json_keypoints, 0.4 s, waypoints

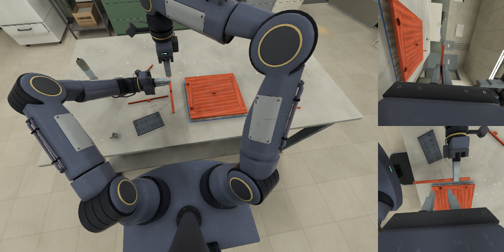R 481 1 303, 0 0 -100, 100 0 0, 32. L 542 9 182, -1 -100 0, 0 0 100, 4. Base. Camera 36 -9 690, 45 -7 -89, -16 -99 0
{"right": {"points": [481.2, 0.7, 423.4, 455.0, 0.9, 303.5, 506.5, 0.9, 303.3]}, "left": {"points": [542.6, 128.9, 181.6, 541.6, 9.0, 193.9, 541.5, 8.9, 169.8]}, "base": [0.0, 0.0, 0.000]}

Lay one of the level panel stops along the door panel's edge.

{"right": {"points": [481.6, 2.4, 318.6, 455.3, 2.1, 198.7, 506.9, 2.0, 198.5]}, "left": {"points": [540.9, 128.3, 181.5, 540.8, 8.3, 192.3, 540.8, 8.2, 172.0]}, "base": [0.1, 0.0, 0.000]}
